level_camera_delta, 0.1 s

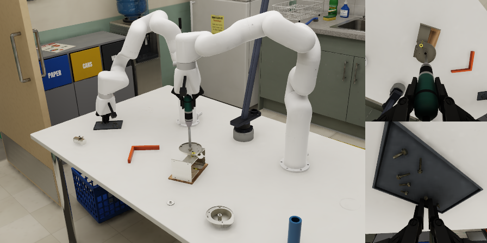R -460 922 2069, -15 97 21, -82 0 -58, 8. L -8 651 1584, 0 100 0, -99 0 17, 33. Camera 953, -2 42 91, 100 5 0

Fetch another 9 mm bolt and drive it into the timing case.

R501502500500500500501 L501499500500500500467
